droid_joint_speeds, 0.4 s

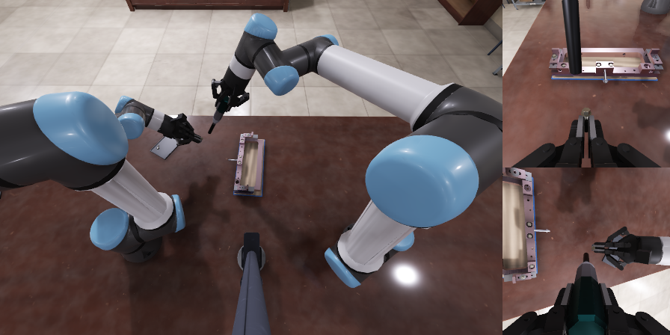R joints 32 11 90 116 68 35, 467 101 313, 0 44 -90, 0 90 44, 29. L joints -20 0 133 110 44 58, 458 240 129, -1 -77 -64, -100 3 -2, 4. Camera -94 1 847, 50 0 -87, 1 -100 0

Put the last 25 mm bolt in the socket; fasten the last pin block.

[0.03, 0.03, 0.07, 0.15, -0.05, 0.04, 0.78, 0.00, -0.01, 0.02, -0.01, -0.07, 0.04, 1.00]
